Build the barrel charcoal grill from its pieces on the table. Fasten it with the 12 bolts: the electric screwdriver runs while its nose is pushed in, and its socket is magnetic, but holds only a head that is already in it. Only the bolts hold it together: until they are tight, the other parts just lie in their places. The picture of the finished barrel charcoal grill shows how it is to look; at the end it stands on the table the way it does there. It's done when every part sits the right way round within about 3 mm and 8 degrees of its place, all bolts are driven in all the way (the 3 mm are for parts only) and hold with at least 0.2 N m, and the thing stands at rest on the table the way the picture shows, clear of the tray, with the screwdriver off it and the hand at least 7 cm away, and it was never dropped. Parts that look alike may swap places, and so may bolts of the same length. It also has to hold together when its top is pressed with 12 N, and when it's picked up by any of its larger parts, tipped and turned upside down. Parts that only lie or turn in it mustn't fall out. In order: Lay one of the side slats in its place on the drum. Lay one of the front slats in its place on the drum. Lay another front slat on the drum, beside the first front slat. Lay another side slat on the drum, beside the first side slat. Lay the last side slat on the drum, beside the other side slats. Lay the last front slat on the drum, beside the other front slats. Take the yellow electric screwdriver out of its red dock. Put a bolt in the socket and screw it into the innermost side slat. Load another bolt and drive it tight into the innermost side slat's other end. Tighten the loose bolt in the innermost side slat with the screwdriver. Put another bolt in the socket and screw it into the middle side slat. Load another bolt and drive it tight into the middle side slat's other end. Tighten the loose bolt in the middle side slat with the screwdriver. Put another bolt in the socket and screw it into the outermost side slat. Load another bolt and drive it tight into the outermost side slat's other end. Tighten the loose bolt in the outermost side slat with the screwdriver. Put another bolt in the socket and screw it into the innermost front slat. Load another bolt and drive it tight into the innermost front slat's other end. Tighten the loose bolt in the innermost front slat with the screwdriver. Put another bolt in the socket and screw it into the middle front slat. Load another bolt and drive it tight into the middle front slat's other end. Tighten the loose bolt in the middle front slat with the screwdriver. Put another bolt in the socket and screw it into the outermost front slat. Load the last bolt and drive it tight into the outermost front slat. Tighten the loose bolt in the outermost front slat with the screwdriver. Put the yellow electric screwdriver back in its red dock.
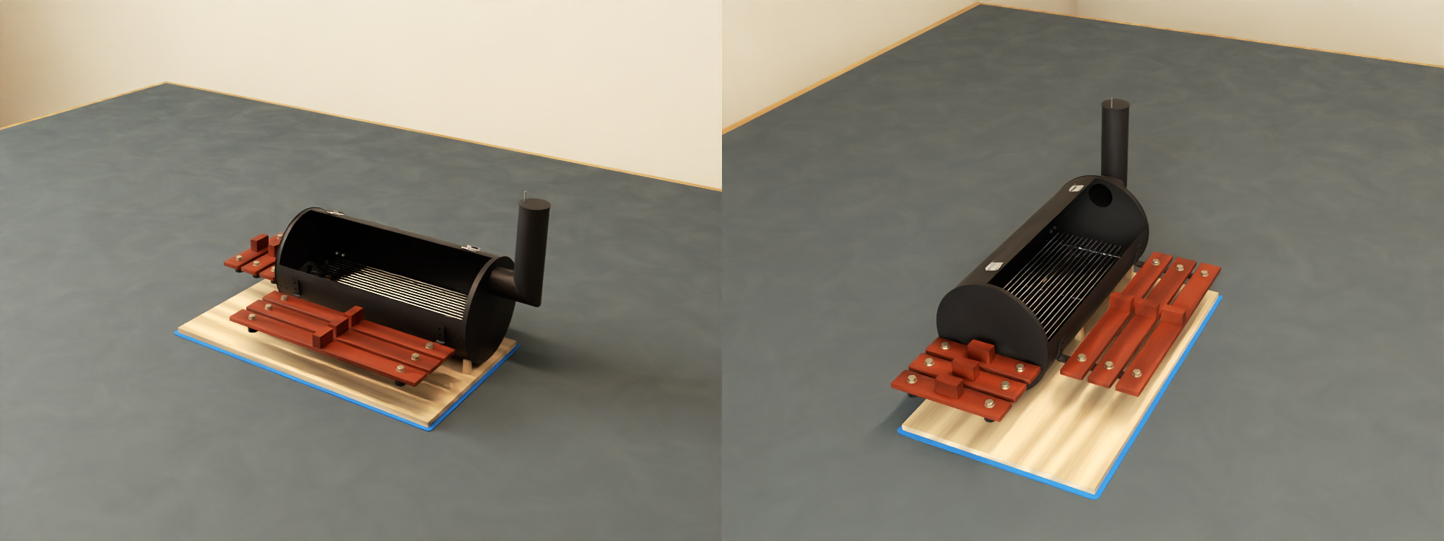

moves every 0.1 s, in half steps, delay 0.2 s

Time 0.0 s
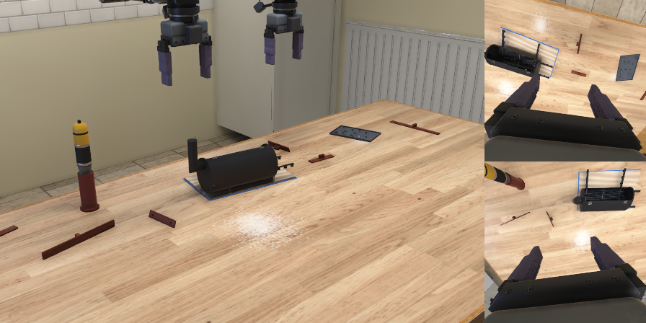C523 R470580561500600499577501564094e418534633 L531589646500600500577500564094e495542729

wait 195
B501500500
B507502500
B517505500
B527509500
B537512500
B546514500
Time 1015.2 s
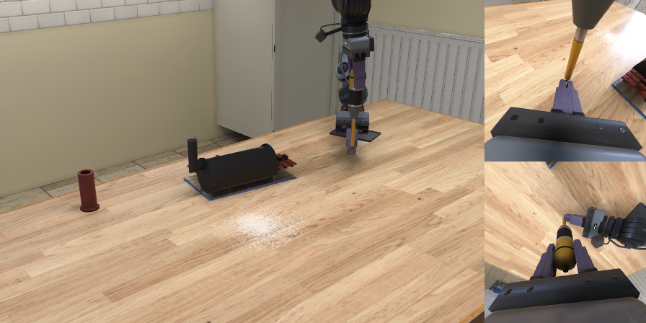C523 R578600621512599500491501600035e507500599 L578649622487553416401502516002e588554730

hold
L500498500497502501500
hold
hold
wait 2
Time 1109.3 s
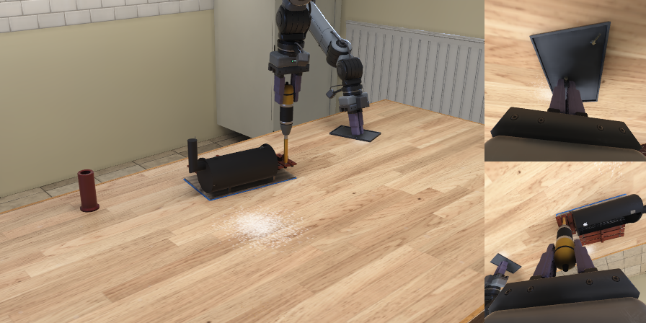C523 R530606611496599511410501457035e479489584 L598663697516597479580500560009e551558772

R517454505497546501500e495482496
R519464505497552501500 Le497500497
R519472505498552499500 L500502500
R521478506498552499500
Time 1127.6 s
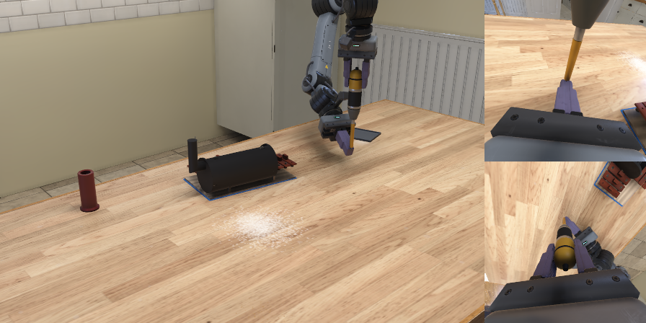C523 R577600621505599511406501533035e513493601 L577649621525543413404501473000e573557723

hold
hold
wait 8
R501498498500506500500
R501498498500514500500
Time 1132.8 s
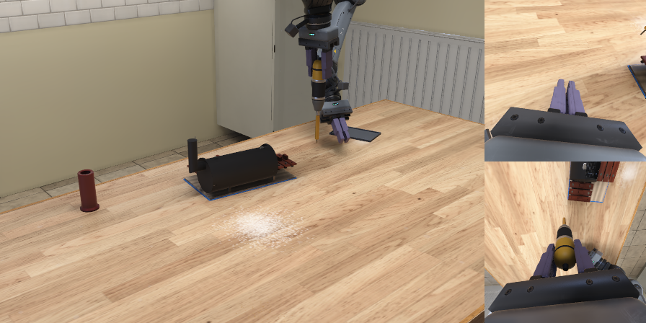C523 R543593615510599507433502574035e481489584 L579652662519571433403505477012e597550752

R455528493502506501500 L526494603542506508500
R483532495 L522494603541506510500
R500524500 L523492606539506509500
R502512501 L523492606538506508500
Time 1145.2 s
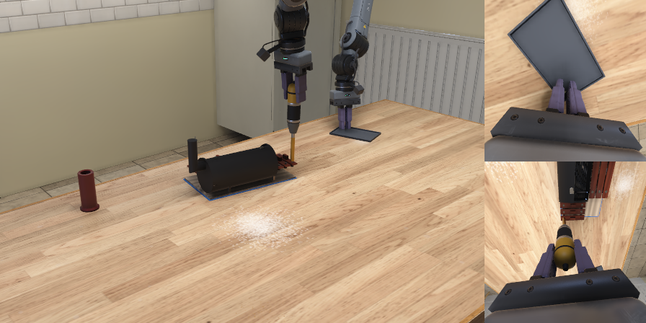C523 R535607614510599507436501577035e473497584 L589663715504599486402501480012e612535769

R499500497
R501500496
R503500499
Re508494501
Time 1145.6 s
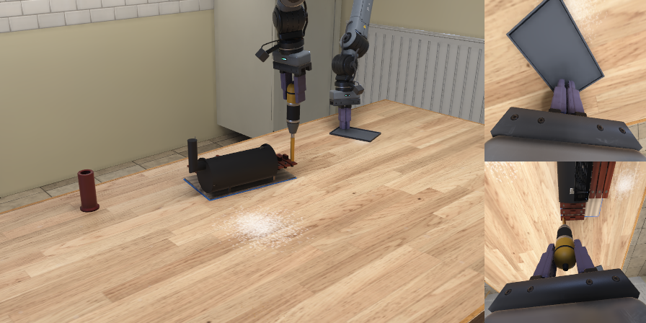C523 R535607614510599508436501577035e473497584 L589663715503599486402501481006e612535768

R500500500
R500500500
hold
hold
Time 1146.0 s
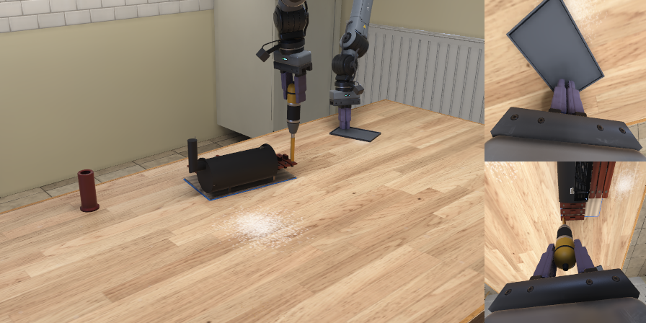C523 R535607614510599508436500577035e474497584 L589663715503599486402501481006e612535768

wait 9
L502502501
L503496499
L503490493
R500504500 L506488479
R500506500 L508492469
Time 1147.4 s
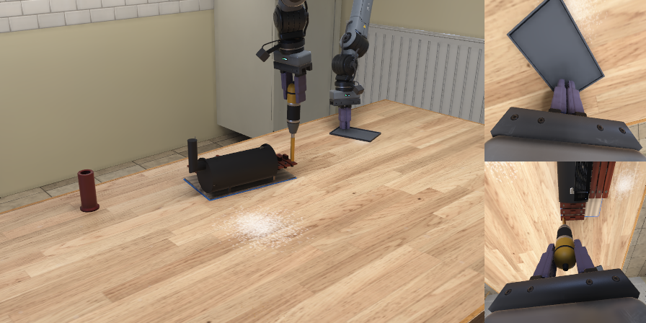C523 R535607614510599508436500577035e474497584 L589663715504599486402501481006e612534768

R500506500 L508500462
R500506500 L506506468
L504508480
L502508494
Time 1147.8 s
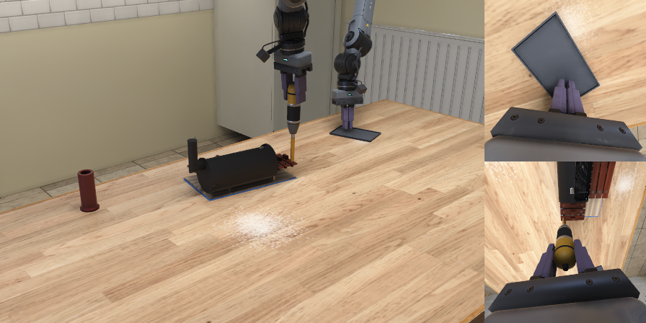C523 R535608614510599508436500577035e474497584 L591662708504599486402501481006e612536764

L500506500
L498504499500500500514
L500502500500500500505
hold
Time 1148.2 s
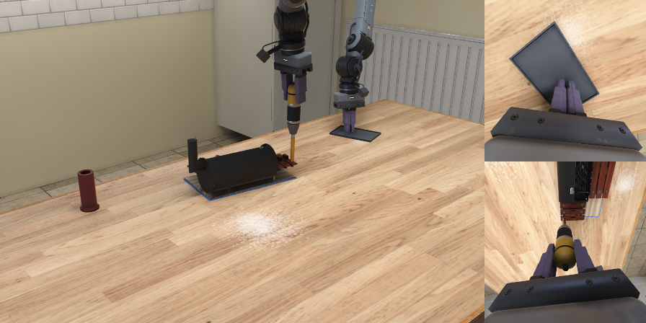C523 R535608614510599508436500577035e474497584 L591663706504599486402501481006e612537763

hold
hold
hold
hold
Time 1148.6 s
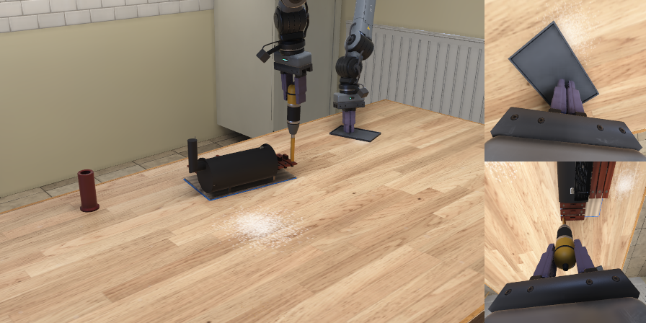C523 R535608614510599508436500577035e474497584 L591663706504599486402501481010e612537763

hold
R500506500
hold
hold
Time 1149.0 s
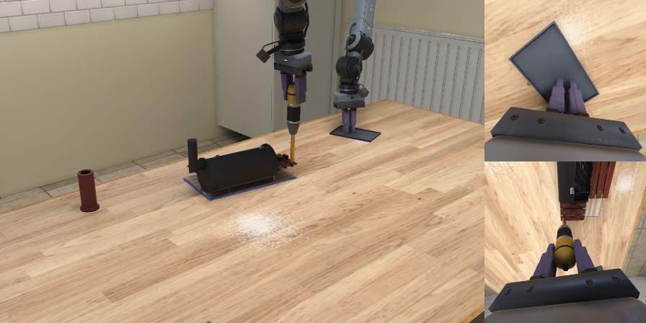C523 R535608614510599508436500577035e474497584 L591663706504599486402501481011e612537763

hold
hold
hold
hold
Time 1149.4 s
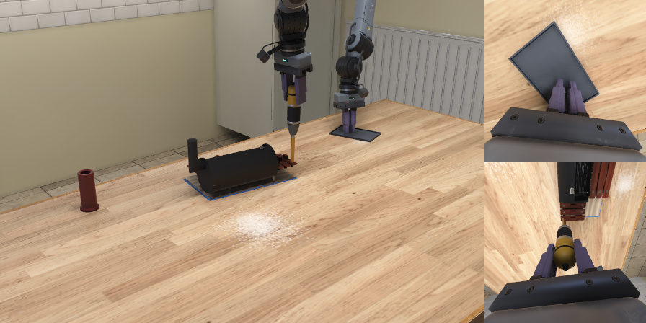C523 R535608614510599508436500577035e474497584 L591663706504599486402501481011e612537763

hold
hold
hold
hold
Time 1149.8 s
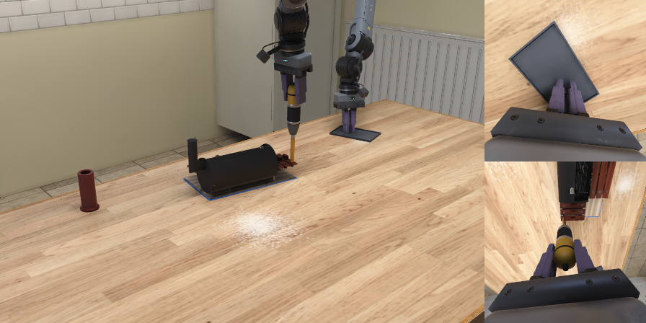C523 R535608614510599508436500577035e474497584 L591663706504599486402501481011e612537763

R498504499
hold
R500502500
R499498502
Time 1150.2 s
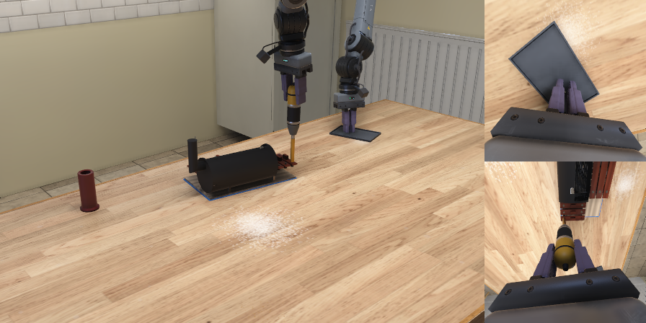C523 R535609614510599508436500577035e474497584 L591663706504599486402501481011e612537763

hold
R500498500
hold
hold
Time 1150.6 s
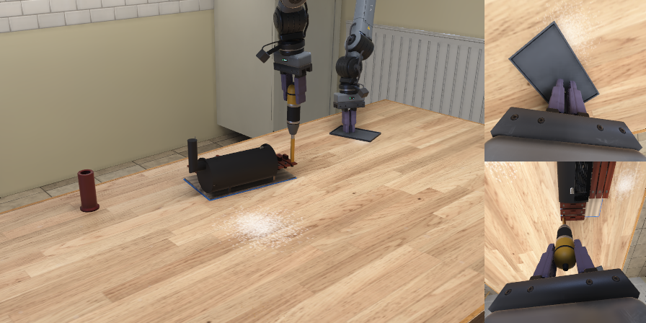C523 R535608614510599507436501577035e474497584 L591663706504599486402501481011e612537763

R500498500
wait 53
L500496500
R500494500 L499474502
R500486500 L499456504506500500503
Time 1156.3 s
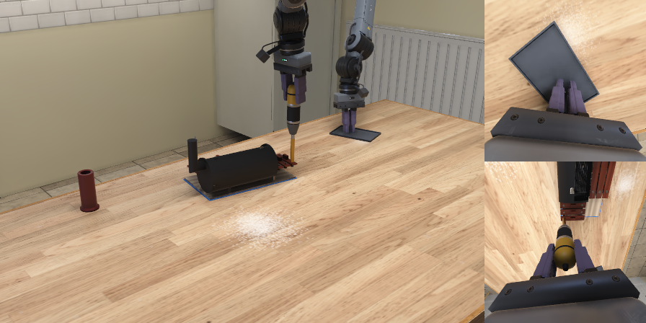C523 R535608614510599507436501577035e474497584 L591663706504599486402501481011e612537763

R504470500 L497458512524500505503
R511454500 L495470519538500508503
R530442505 L496490522544500509503
R544438513 L497510525542500508495
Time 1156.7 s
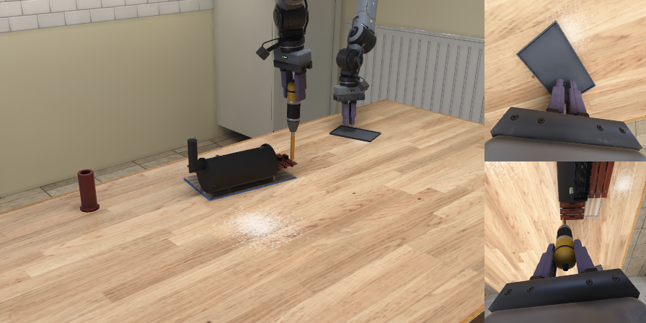C523 R536604614510599508436501577035e473494583 L590655709501600498402501481011e615534761

R542448514e533472502 L497522518530500505500
R527462508 L496528511518500503500
R512480503 L496518505
hold
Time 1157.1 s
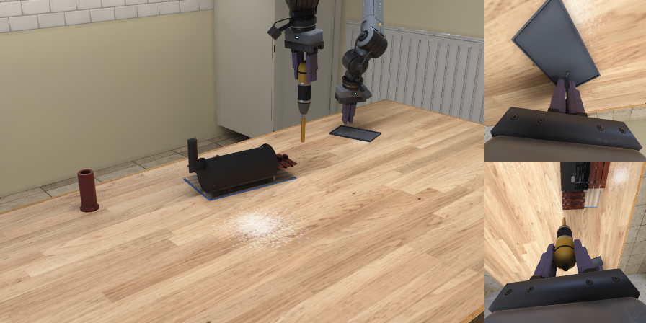C523 R544592616510599507436501577035e480489584 L590658713496597523402501481008e611540750

R502500501 L502500501
hold
R500498500
hold
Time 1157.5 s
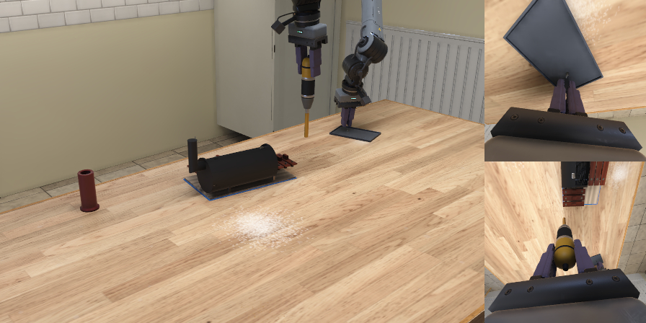C523 R545591617510599508436501577035e480489584 L589659714496597525402501481008e610541749

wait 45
L500502500
L500506500
L500512500
L500512500
L500510500
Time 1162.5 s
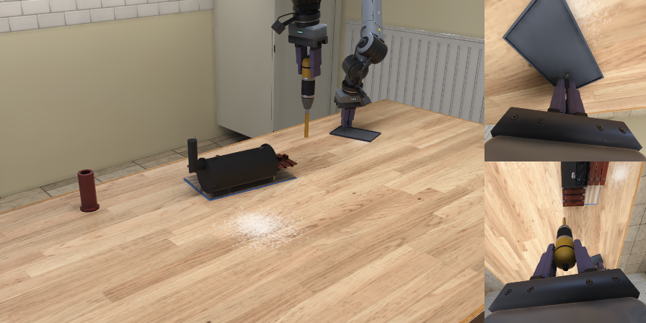C523 R545591617510599507436501577035e480489584 L589661714496597525402501481008e610541748

L500510500
L500508500
L498504499
hold
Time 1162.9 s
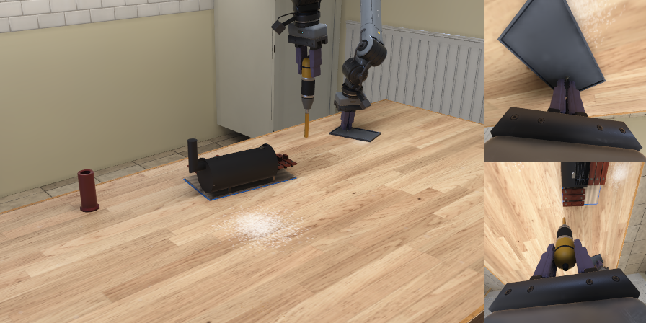C523 R545591617510599507436501577035e480489584 L589663714496597525402501481008e609542747

L498504499500500500492
hold
hold
hold
hold
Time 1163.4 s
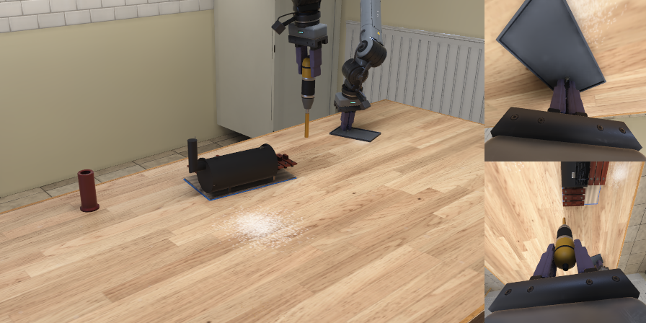C523 R545591617510599508436501577035e480489584 L589663714496597525402501481005e609542747

hold
hold
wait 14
L502488501
L502466501
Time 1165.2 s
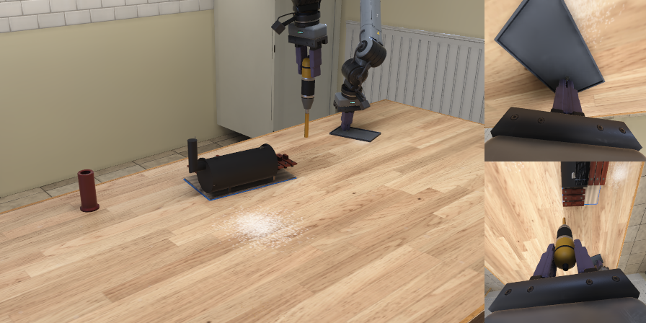C523 R545591617510599507436501577035e480489584 L589663714496597525402501481002e609542747

L501444487497500501500
L499432465490502503500
L494442433477504504500
L488464405464508505500
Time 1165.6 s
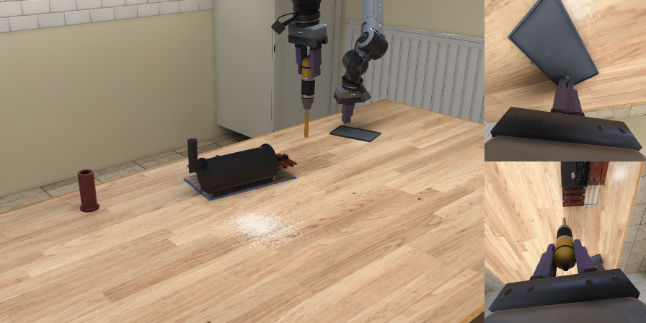C523 R545591617510599508436501577035e480489584 L589652710496598521402499482002e613538751

L483482390455512506500
L484492386448512506500
L486496389447512505500
L486498393445512504500
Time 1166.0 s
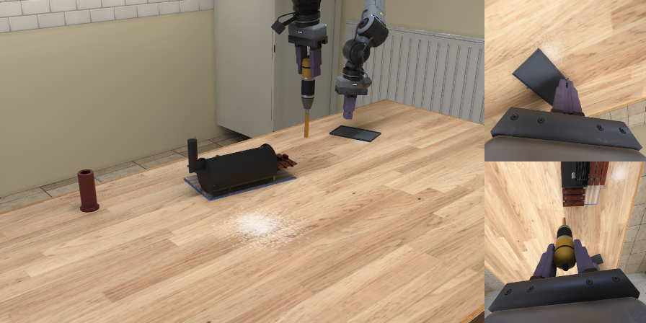C523 R545591617510599508436501577035e480489584 L586647685492599485401491492002e615535754

L486500393444512501500
L485500395444510500500
L485498395445510498500
L487498396445510498500
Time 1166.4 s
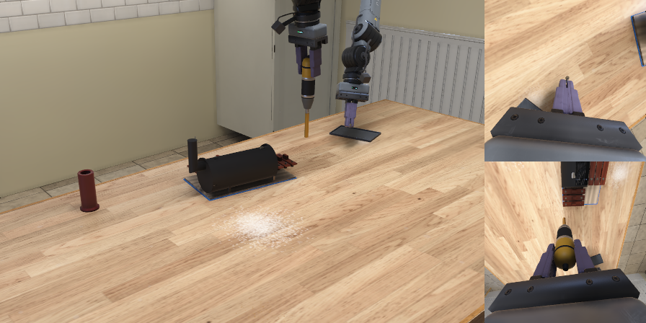C523 R545591617510599507436501577035e480489584 L583647661488585449401489505002e612538754

L488500394443508497500
L485502395444508495500
L484504399450506495500
L486508400459504495500
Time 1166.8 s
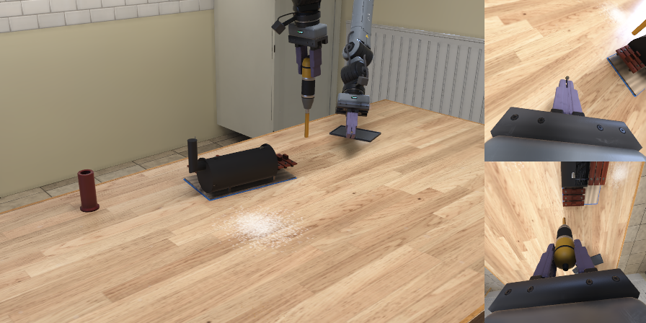C523 R545591617510599507436501577035e480489584 L580647641486562423401495514002e602547745

L488512416472502495500
L489512440484500498500
L496508466
hold
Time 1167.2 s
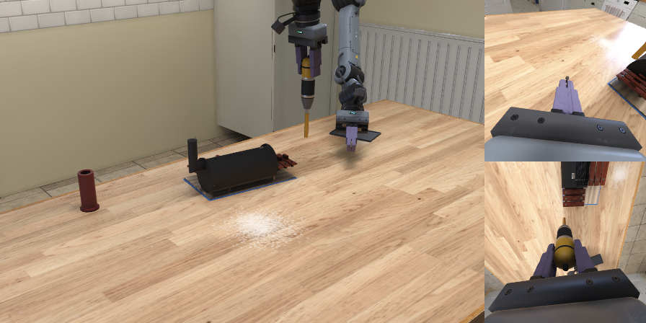C523 R545591617510599507436501577035e480489584 L577649622485543411401501517002e586554728

hold
hold
L498502499
hold
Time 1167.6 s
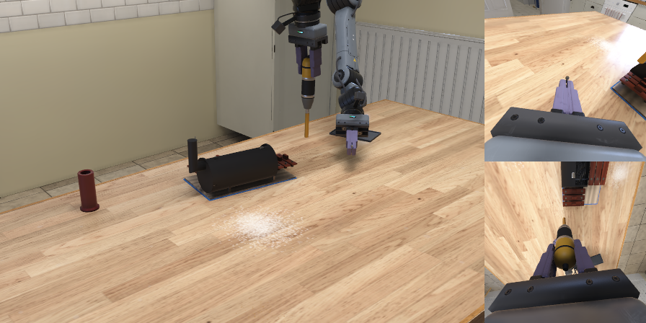C523 R545591617510599508436501577035e480489584 L578649621486543411401501516002e584554726

hold
hold
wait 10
R503498499500502500500
R525498503500508500500
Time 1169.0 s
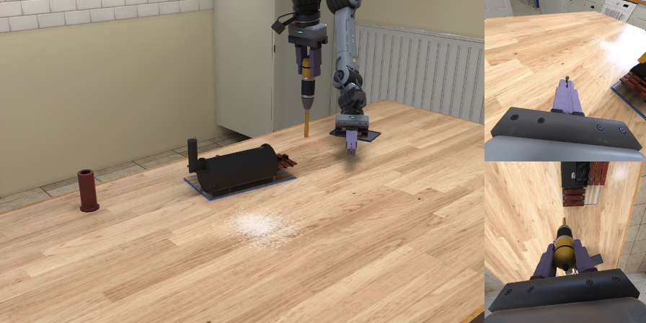C523 R545591617510599508436501577035e480489584 L577650621486543411401501516002e584554726

R549500506500516500500
R570496508500532500500
R580490510500546500500
R584484509498552499500e568506529
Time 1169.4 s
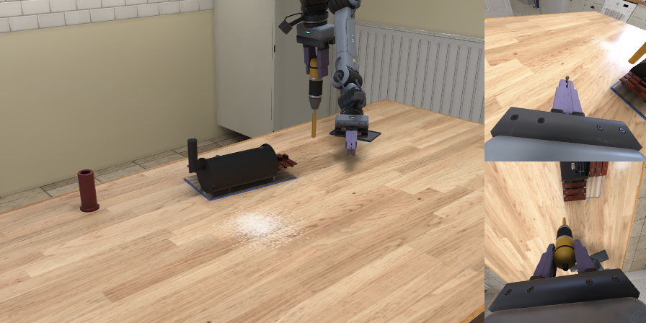C523 R556591618511599506451500587035e488491587 L577650621486543411401501516002e584554726

R587484508498552499500
R581496508500546500500
R565514508501536498500
R539524505499520497500
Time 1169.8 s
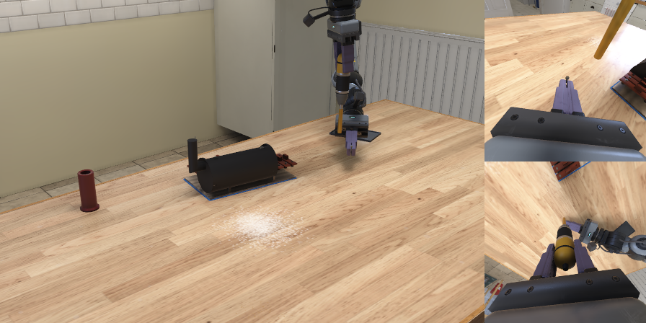C523 R573589621512599502483500599035e503493594 L578650621486543411401502516002e584554726

R513528501
R501520498500500500500
R499512497
hold
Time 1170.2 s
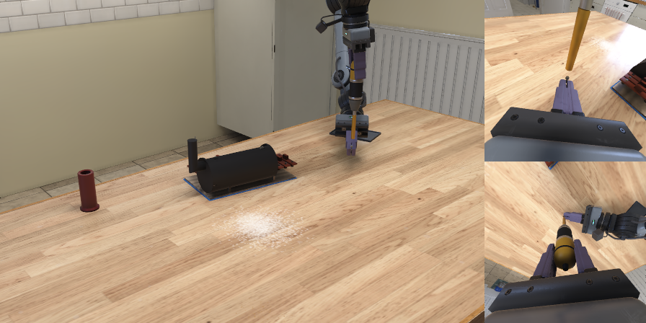C523 R578595621512599500492501600035e507498598 L577650621486543411401501517002e584554726

hold
hold
hold
hold
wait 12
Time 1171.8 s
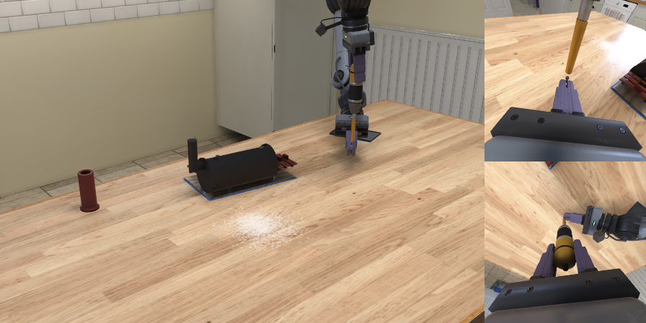C523 R578596621512599500492501600035e507498598 L577650621486543411401501516002e584554726

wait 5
R500500500
R500506500
R498512499
R499510497 L500498500
R499506497
R500504500
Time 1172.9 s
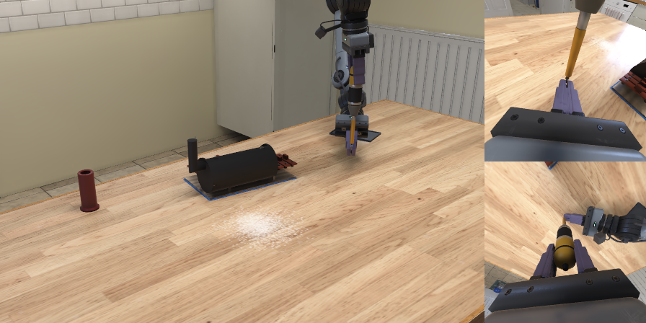C523 R577598621512599500492501600035e507499598 L577649621486543411401501516002e584554726

R500504500
hold
R500502500
R502502501
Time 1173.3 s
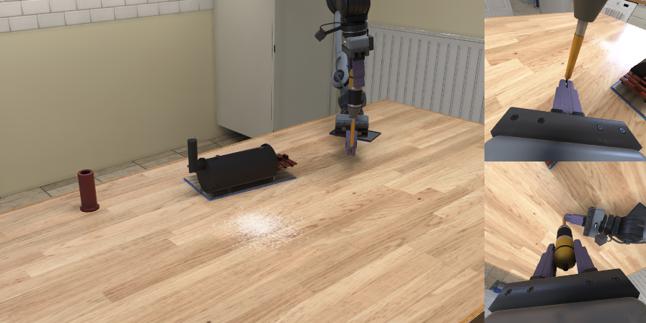C523 R577599621512599501492501600035e507500599 L577650621486543411401501516002e584554726

hold
L501496498
R499500502
R497500501
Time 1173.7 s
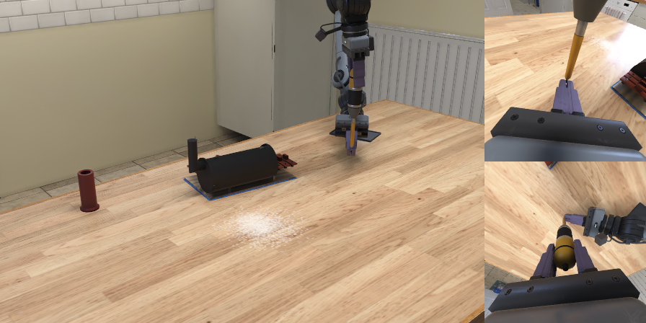C523 R578599621512599500492501600035e507500599 L577650621486543411401501516002e584554726

R496500499
R498502495e501494498
R501502496
R503500497
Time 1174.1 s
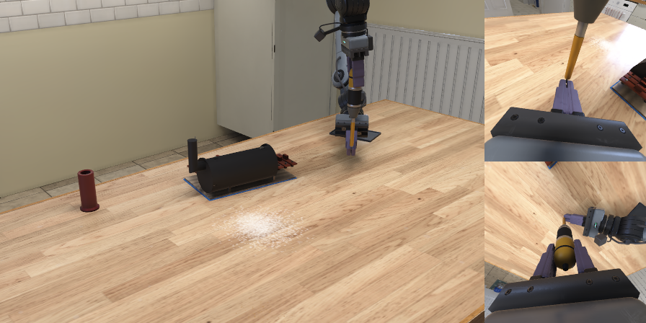C523 R577599621513599501492500600035e506499598 L577650621486543411401501517002e584554726

R504500500
hold
hold
hold
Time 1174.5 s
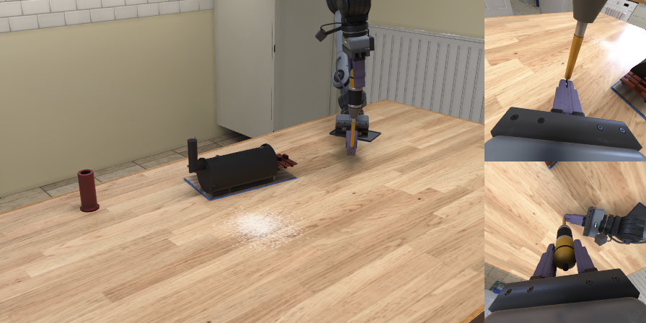C523 R578599621512599501492500600035e507499599 L578650621486543411401501516002e584554726

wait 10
R500500500498492499500
R497500501498482499500
R497500501500476500500
R500500500500476500500
